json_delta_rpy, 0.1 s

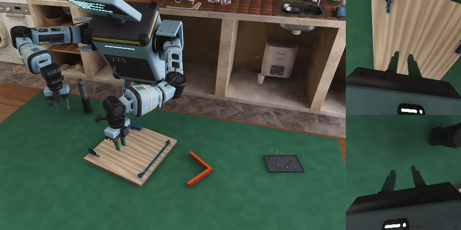R 474 -213 83, 0 0 -100, -51 86 0, 41. L 639 191 73, 0 0 -100, -97 23 0, 24. Base. Camera 1396 659 889, -76 -23 -60, -28 96 -1

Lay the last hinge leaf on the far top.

{"right": {"position": {"x": -12.6, "y": -17.5, "z": -1.3}, "rotation": {"roll": 0.1, "pitch": -0.1, "yaw": -5.9}}}
